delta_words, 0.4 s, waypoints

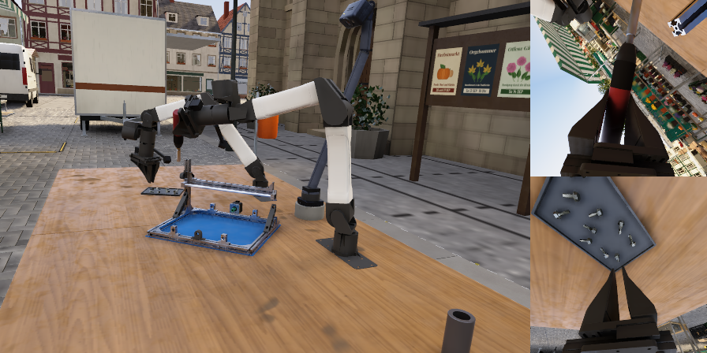R -433 364 1511, -15 99 9, -51 0 -86, 13. L -260 126 1203, -94 13 32, -18 59 -78, 31. Camera 408, 1 21 98, 100 -5 0

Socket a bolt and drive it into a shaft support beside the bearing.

R right 0 tipaway 0 L right 33 down 28 away 69 tipaway 2 cw 7 tipright 2 close 10
